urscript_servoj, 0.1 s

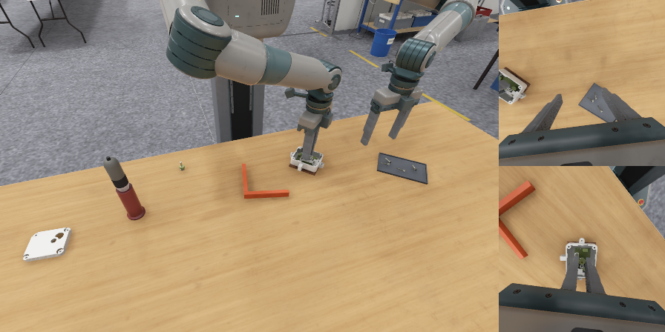R joints 82 5 -113 104 -105 70 68, 453 69 46, 0 0 -100, -59 81 1, 16. L joints 75 56 -97 119 73 -77 65, 496 295 88, 0 0 -100, 0 100 0, 98. Torso joints 749. Base. Camera 994 -313 589, -69 23 -69, 32 95 0
servoj([1.4289, 0.0837, -1.9681, 1.8210, -1.8240, 1.2139, 1.1800]) # right
rq_move(224) # right
servoj([1.3137, 0.9783, -1.6954, 2.0738, 1.2718, -1.3480, 1.1378]) # left
rq_move(59) # left
set_torso([0.749])
set_base([0.000, 0.000, 0.0000])

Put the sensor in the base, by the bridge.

servoj([1.3355, 0.1169, -1.8636, 1.8186, -1.8855, 1.3237, 1.1439]) # right
rq_move(255) # right
servoj([1.3102, 0.9761, -1.6971, 2.0710, 1.2680, -1.3454, 1.1384]) # left
set_torso([0.751])
set_base([0.000, 0.000, 0.0001])
